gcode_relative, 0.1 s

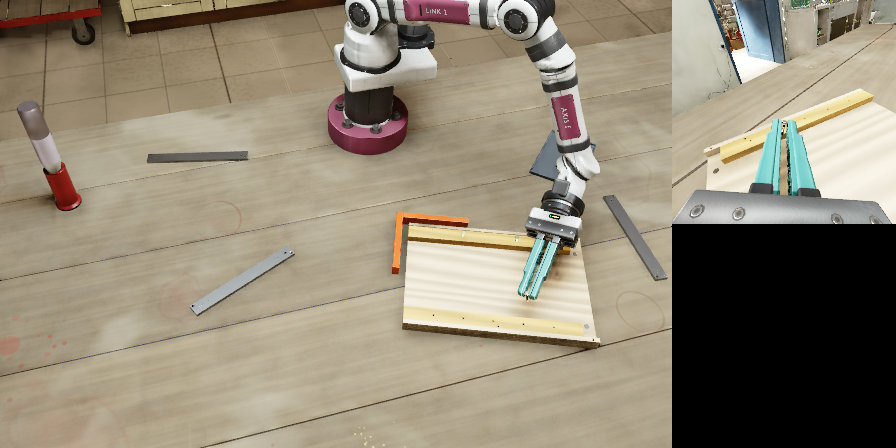R 520 110 819, 69 -64 -34, -72 -66 -21, 6. Camera 1045 -352 1668, -65 18 -74, 26 97 0

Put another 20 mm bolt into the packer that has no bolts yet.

G91 G1 X7.2 Y-2.9 Z-2.6 A-3.2 B1.1 C1.3 S3.6
